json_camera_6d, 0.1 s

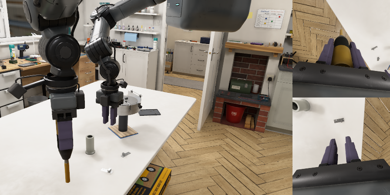R -146 92 948, -6 94 33, 94 17 -31, 22. L -190 98 560, -5 94 33, -37 -33 87, 36. Base. Camera 652, 6 -94 -33
{"right": {"position": [-0.146, 0.092, 0.948], "rotation": [0.344, -0.286, 0.894, 0.937, 0.168, -0.306], "gripper": 0.022}, "left": {"position": [-0.190, 0.098, 0.560], "rotation": [-0.926, 0.077, -0.368, -0.372, -0.327, 0.868], "gripper": 0.036}, "base": [0.000, 0.000, 0.000]}

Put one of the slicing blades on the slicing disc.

{"right": {"position": [-0.146, 0.095, 0.949], "rotation": [0.344, -0.286, 0.894, 0.937, 0.168, -0.306], "gripper": 0.022}, "left": {"position": [-0.190, 0.097, 0.560], "rotation": [-0.927, 0.076, -0.368, -0.372, -0.328, 0.869], "gripper": 0.027}, "base": [0.000, 0.000, 0.000]}
